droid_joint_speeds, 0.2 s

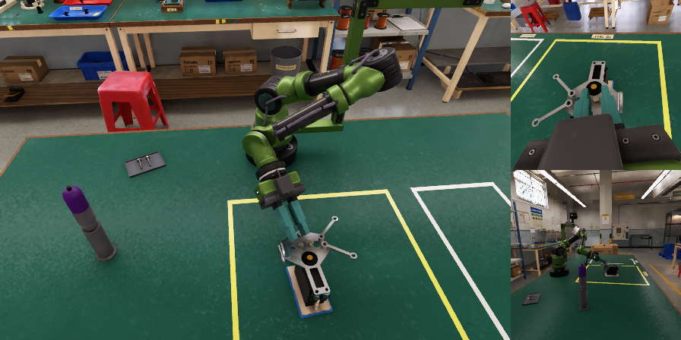R joints -55 60 -84 144 100 107 -155, 414 -2 130, 83 30 -47, 35 -94 1, 19. Camera 801 -128 683, -73 7 -68, 9 100 0

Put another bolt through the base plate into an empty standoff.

[-0.21, 0.12, -0.65, -0.05, -0.14, -0.61, 1.03, 0.80]
